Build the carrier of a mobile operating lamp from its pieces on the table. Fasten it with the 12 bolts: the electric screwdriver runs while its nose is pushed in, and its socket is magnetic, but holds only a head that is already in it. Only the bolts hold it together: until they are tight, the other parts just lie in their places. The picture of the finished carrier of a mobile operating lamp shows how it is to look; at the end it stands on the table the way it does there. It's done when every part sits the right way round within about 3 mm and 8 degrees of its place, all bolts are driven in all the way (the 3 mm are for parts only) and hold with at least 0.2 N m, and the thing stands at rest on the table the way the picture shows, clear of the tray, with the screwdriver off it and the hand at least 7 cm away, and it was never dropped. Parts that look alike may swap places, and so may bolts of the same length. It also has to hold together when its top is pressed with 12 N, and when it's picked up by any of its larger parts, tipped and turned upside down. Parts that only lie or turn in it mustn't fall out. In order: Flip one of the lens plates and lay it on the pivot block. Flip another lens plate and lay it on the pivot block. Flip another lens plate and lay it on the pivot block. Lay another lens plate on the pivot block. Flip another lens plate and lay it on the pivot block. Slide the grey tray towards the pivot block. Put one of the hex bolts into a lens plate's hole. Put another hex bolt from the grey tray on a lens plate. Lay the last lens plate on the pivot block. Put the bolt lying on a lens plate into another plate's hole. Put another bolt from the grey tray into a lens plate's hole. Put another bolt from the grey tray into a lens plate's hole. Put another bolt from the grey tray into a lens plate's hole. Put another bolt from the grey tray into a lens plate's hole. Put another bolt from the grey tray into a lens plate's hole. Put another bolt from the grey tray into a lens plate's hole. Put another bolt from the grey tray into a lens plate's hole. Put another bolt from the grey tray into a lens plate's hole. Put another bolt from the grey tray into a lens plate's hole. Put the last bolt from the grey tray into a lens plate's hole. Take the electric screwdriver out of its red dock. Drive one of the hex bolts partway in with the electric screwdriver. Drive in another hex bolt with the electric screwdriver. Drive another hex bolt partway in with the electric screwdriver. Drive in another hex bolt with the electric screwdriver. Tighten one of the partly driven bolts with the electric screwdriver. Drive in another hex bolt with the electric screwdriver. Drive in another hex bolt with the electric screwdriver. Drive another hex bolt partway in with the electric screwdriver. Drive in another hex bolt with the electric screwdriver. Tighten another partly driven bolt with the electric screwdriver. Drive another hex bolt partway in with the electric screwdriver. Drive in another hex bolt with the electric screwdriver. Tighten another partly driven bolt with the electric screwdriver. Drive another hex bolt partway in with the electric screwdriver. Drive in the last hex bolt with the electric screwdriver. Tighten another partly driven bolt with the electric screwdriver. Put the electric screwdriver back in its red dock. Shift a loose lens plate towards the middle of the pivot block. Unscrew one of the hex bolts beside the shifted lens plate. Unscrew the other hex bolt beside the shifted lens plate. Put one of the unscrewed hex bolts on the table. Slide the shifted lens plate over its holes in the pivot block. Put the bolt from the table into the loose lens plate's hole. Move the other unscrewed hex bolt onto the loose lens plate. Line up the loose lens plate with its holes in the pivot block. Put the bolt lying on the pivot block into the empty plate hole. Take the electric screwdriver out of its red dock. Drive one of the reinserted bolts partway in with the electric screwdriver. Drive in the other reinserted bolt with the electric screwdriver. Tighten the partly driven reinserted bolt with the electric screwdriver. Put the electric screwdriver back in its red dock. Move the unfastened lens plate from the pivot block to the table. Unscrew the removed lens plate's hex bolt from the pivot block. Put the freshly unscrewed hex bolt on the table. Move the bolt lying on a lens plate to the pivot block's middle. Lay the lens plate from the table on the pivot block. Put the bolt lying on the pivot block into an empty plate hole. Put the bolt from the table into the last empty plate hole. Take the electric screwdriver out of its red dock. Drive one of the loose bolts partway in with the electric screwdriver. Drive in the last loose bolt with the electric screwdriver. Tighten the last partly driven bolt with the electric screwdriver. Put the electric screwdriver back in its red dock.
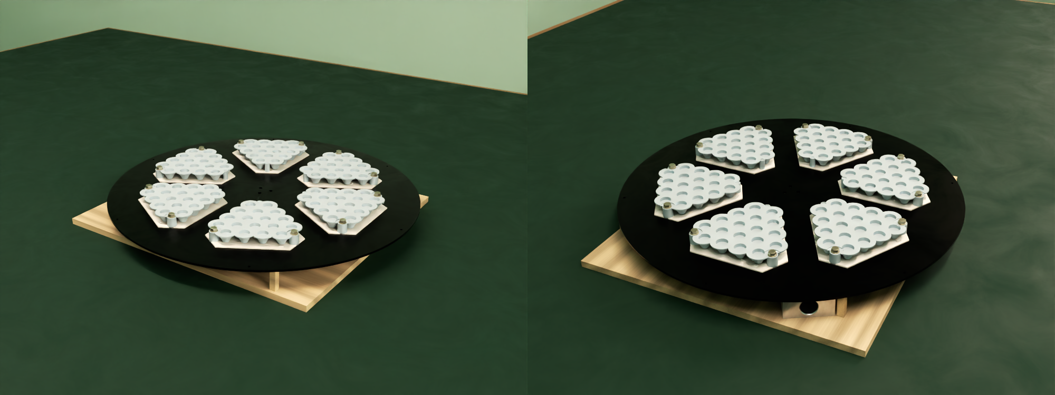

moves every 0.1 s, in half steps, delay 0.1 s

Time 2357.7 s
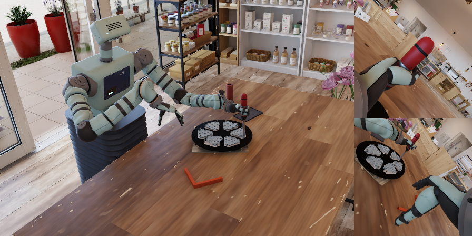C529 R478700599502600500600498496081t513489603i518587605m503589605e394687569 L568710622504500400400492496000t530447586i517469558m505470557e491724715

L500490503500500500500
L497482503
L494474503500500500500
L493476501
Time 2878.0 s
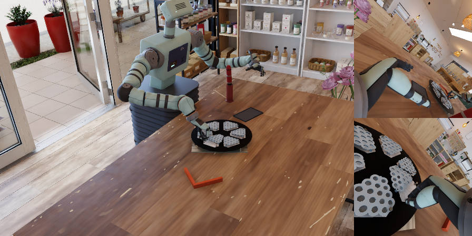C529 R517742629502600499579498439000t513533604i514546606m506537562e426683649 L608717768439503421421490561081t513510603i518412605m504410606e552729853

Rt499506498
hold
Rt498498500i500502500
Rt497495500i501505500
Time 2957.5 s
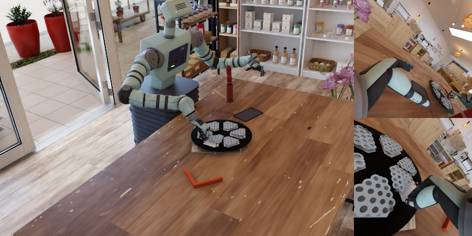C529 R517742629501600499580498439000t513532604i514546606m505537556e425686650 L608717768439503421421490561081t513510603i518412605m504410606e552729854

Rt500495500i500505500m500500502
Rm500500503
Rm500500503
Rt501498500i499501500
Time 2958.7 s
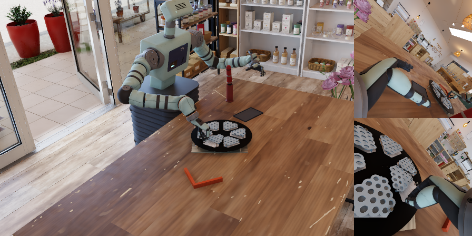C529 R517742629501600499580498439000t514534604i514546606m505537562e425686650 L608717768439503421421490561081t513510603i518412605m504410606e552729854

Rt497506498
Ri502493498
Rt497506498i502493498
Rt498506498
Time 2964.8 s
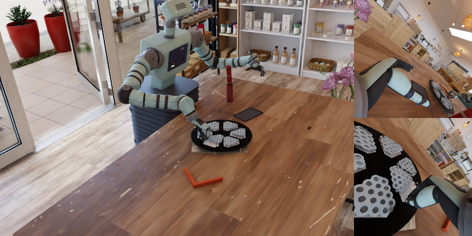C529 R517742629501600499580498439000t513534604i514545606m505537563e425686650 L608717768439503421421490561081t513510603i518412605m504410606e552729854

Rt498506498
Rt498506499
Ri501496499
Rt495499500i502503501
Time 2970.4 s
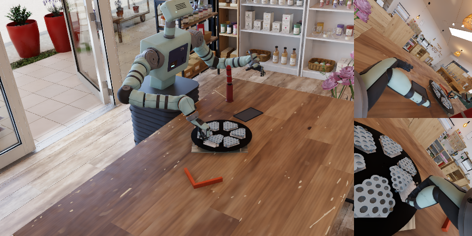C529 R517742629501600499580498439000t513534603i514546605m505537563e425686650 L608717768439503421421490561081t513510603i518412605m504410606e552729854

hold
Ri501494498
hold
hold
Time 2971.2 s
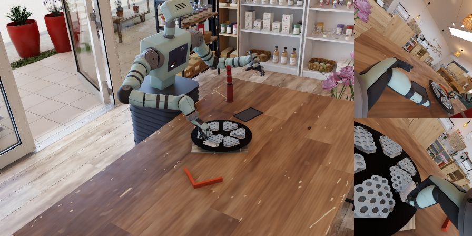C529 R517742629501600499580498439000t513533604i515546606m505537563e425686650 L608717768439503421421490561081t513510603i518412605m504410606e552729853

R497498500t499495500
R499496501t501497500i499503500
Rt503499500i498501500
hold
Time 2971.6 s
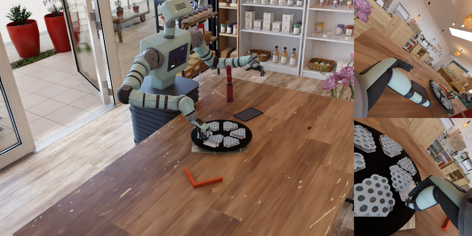C529 R517742629501600499579498439003t512528604i514551605m505537563e425686650 L607717768439503421421490561081t513510603i518412605m504410606e552729853

Rt502502500i499498500
Rt501505499i500494500
Rt500509499i501491499
Rt500509498i501490498
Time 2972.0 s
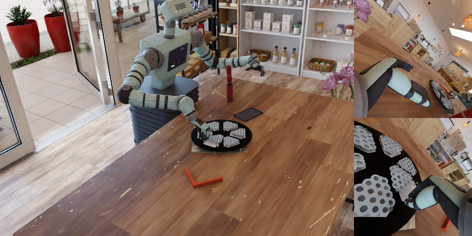C529 R517742629501600499580498439000t514532604i513547606m505537563e425686650 L607717768439503421421490561081t513510603i518412605m504410606e552729854

Rt498506499
Ri501493498
hold
Rt499504499
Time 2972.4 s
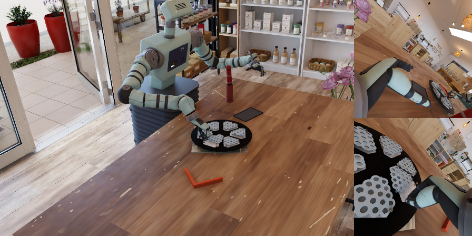C529 R517742629501600499580498439000t513535604i514545606m505537563e425686650 L608717768439503421421490561081t513510603i518412605m504410606e552729854

hold
hold
hold
hold
hold
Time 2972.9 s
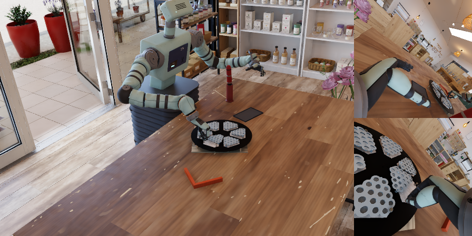C529 R517741629501600499580498439000t513535604i514544605m505537563e425686650 L608717768439503421421490561081t513510603i518412605m504410606e552729854

Rt500495500i500504500
Rt499492500i500507500
Rt500493500
hold
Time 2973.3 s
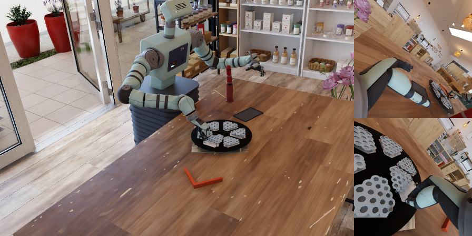C529 R517742629501600499580498439000t513530604i514549605m505537563e425686650 L608717768439503421421490561081t513510603i518412605m504410606e552729853

Rt502498500i499501500
hold
Rt502501500i500499500
Rt501504500i501496500
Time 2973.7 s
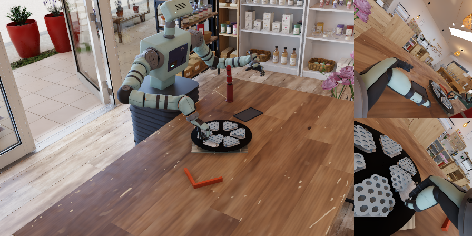C529 R517742629501600499579498439003t514528604i513551605m505537563e425686650 L607717768439503421421490561081t513510603i518412605m504410606e552729854

Rt500508499i501492499
Rt500510499i501490499
Rt498507499i501492498
Ri501493498
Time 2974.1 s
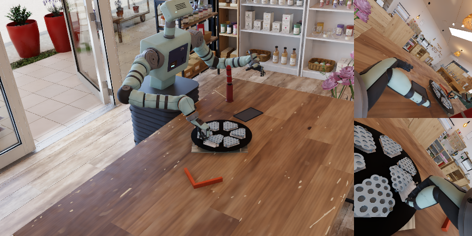C529 R517742629501600499580498439000t515534604i514546606m505537563e425686650 L608717768439503421421490561081t513510603i518412605m504410606e552729854

Rt498504499
hold
hold
hold
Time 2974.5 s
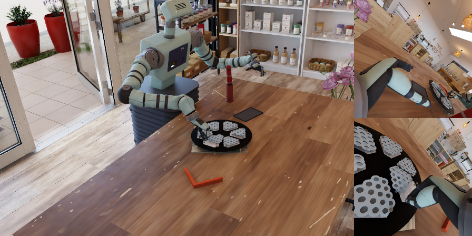C529 R517742629501600499580498439000t513535604i514545605m505537563e425686650 L608717768439503421421490561081t513510603i518412605m504410606e552729854

hold
hold
hold
Rt501502499i501496499
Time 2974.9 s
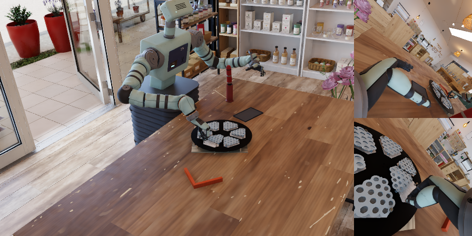C529 R517741629501600499580498439000t513535604i514544605m505537563e425686650 L608717768439503421421490561081t513510603i518412605m504410606e552729853

Rt501497500i500501500
Rt501493500i499506500
Rt500493501i499506500
hold
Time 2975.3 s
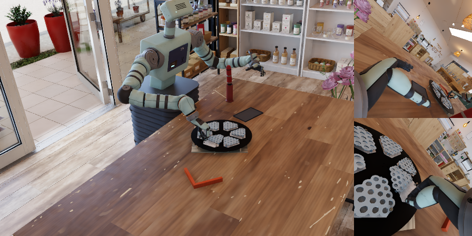C529 R517742629501600499580498439000t514532604i514548606m505537563e425686650 L608717768439503421421490561081t513510603i518412605m504410606e552729853

hold
Rt499499500
Rt499500500
hold
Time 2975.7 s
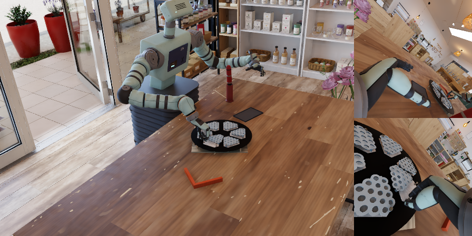C529 R517742629501600499579498439003t514528604i513551606m505537563e425686650 L607717768439503421421490561081t513510603i518412605m504410606e552729854

hold
hold
Rt500499500
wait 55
Rt500498500i500503500
hold
hold
Ri499501500
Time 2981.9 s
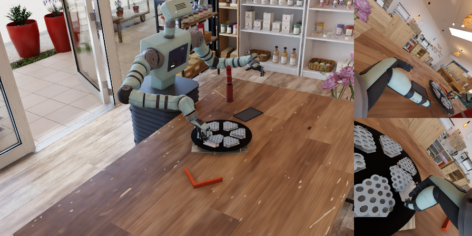C529 R517742629501600499580498439007t513525605i513553606m505537563e425686650 L607717768439503421421490561081t513510603i518412605m504410606e552729854

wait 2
R499492501
R499484501
R499476501
R500470503500502497500
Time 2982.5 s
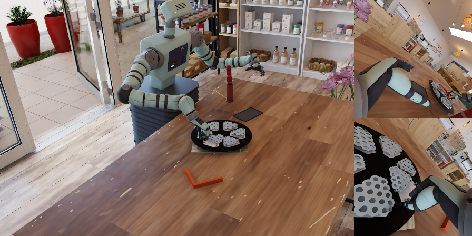C529 R517740629501600499579498439007t513525604i513553606m505537563e425684650 L607717768439503421421490561081t513510603i518412605m504410606e552729854

R499470501
R497474500500500500500
R497482500
hold
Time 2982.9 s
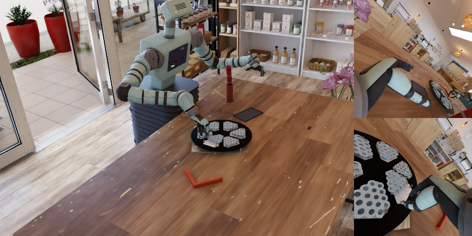C529 R517735629502600499579498439007t513525604i513553606m505537563e424681649 L607717768439503421421490561081t513510603i518412605m504410606e552729854

R499496501
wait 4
Rt501505496i500499500
Rt503510488i501493500
Rt504513474i501490500
Rt504509468i501491499
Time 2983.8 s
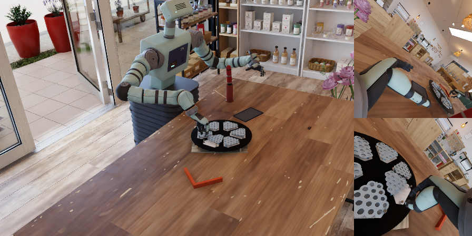C529 R517734629502600499579498439000t515533598i513550606m505537563e424681649 L607717768439503421421490561081t513510603i518412605m504410606e552729854

Rt502502476i501491498
Rt501498486
Rt500498495i500498500
Rt500499497i500499500
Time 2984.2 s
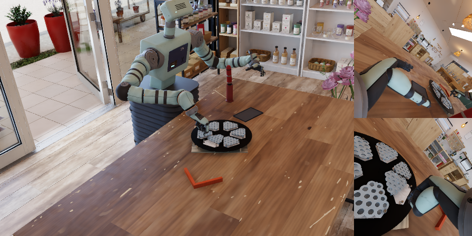C529 R517734629502600499579498439000t518538569i514541605m505537563e424681649 L607717768439503421421490561081t513510603i518412605m504410606e552729854

Rt500499499
hold
hold
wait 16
R500500500
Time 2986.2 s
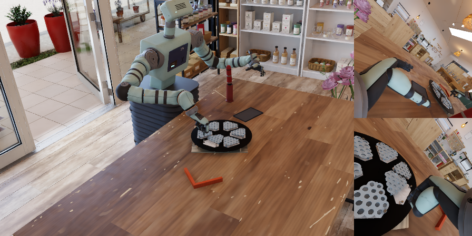C529 R517734629502600499579498439000t518537568i514540605m505537563e424681649 L607717768439503421421490561081t513510603i518412605m504410606e552729854

R503506497
R506514494
R506518494
R504516496
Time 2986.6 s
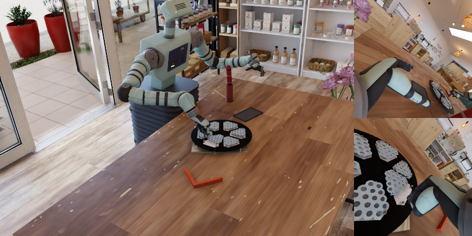C529 R518738628502600499579498439000t518537568i514540605m505537563e426684649 L608717768439503421421490561081t513510603i518412605m504410606e552729854

R503514497
R501510499
R500508500
R499506501
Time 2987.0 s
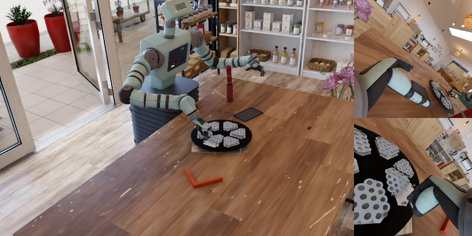C529 R519741627502600499579498439000t518537568i514540605m505537563e427686650 L607717768439503421421490561081t513510603i518412605m504410606e552729854

R497504503
hold
R499498501
hold
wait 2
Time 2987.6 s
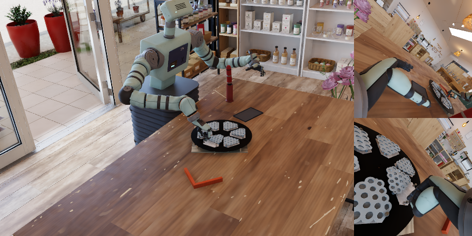C529 R519742627502600499579498439000t518537568i514540605m505537563e427687650 L607717768439503421421490561081t513510603i518412605m504410606e552729854

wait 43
R499498501500500497500
R499498501497500494500
R496496501493500487500
R496498501492500480500
R496500501490500479500
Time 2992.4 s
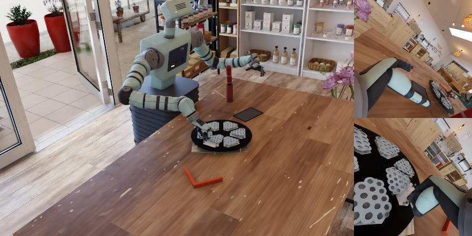C529 R519742627509599496579490439000t518537568i514540605m505537563e423688651 L608717768439503421421490561081t513510603i518412605m504410606e552729854

R494498503490500479500
R496498504490500476500
R497500503490500476500
R497500503493500484500
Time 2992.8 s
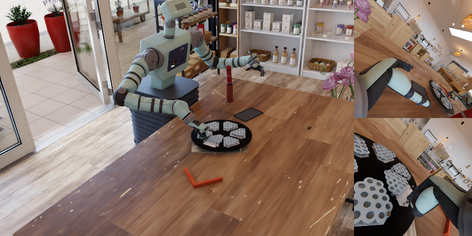C529 R518742627526596489575473440000t518537568i514540605m505537563e417693655 L607717768439503421421490561081t513510603i518412605m504410606e552729853

hold
R500498500503500506500
R503498500508500520500
R503496500512500530500
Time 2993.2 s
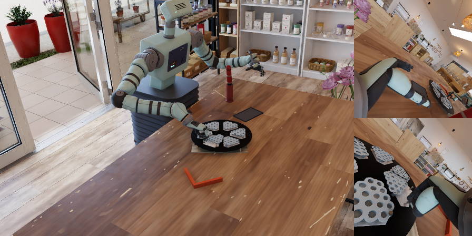C529 R518743627527596489575472440000t518537568i514540605m505537563e419691654 L607717768439503421421490561081t513510603i518412605m504410606e552729853

R503496500514500531500
R501496499512500527500
R500494500508500520500
R501494501506500511500
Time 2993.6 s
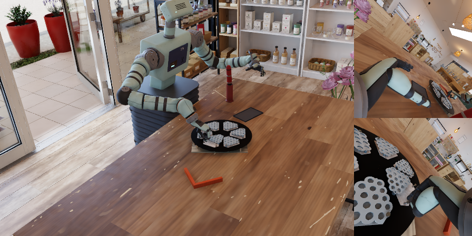C529 R519743627506600498579494439000t518537568i514540605m505537563e426687650 L608717768439503421421490561081t513510603i518412605m504410606e552729853

hold
hold
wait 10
R496496501
R494494503
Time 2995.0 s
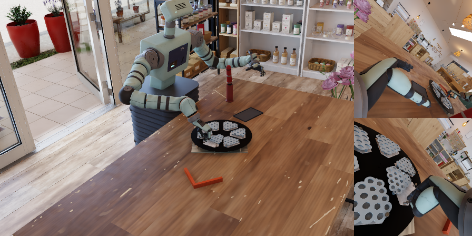C529 R519742627502600500579498439000t518537568i514540605m505537563e427686650 L608717768439503421421490561081t513510603i518412605m504410606e552729854

R494494503
R494496503
R496498504
R500498506
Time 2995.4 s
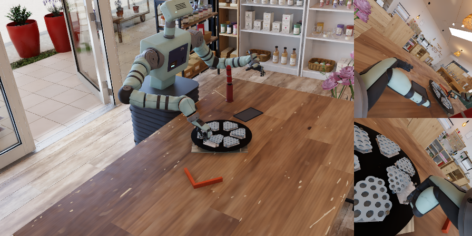C529 R518742628502600500579498439000t518537568i514541605m505537563e426686650 L608717768439503421421490561081t513510603i518412605m504410606e552729854

R501498507
R500496508
R499496507i500498499
R499496507
